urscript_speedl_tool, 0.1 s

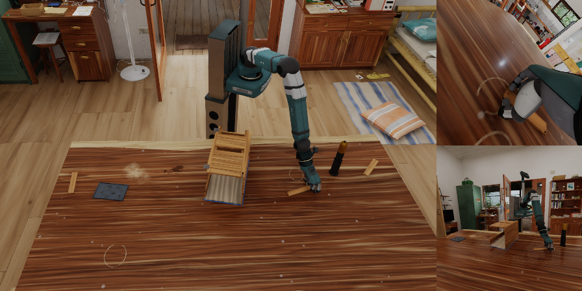R 462 1286 1052, 2 100 0, 39 0 -92, 12, tips 17 27 107, 18 64 108, 6 45 63. Base. Camera 1282, 1 69 73, 100 -1 0

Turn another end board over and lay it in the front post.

speedl(in_tool([0.000, 0.000, -0.010, 0.00, 0.00, 0.00]), a=5)
rq_move(255)
set_thumb([0.000, 0.000, 0.000])
set_index([0.000, 0.000, 0.000])
set_middle([0.000, 0.000, 0.000])
set_base([0.000, 0.000, 0.00])
